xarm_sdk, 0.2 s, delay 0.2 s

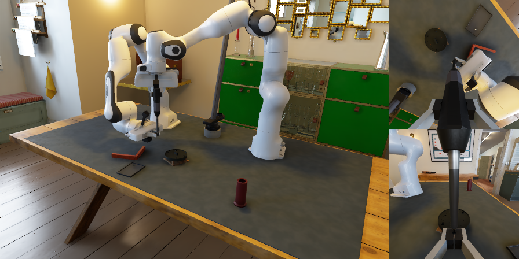R 400 -101 110, 0 100 0, 100 0 0, 2. L 399 -91 319, 0 -1 -100, 64 -77 0, 32. Camera 1394 772 633, -79 -51 -35, -55 83 3
right.set_servo_cartesian([400.1, -101.0, 109.5, 85.2, -89.9, -175.3])
right.set_gripper_position(19)
left.set_servo_cartesian([399.5, -90.6, 319.3, 179.7, 0.3, 40.0])
left.set_gripper_position(338)

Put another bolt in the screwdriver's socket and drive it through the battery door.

right.set_servo_cartesian([400.0, -100.3, 115.7, 64.4, -89.7, -154.5])
right.set_gripper_position(0)
left.set_servo_cartesian([399.4, -90.6, 320.1, 179.7, 0.3, 40.0])
left.set_gripper_position(0)
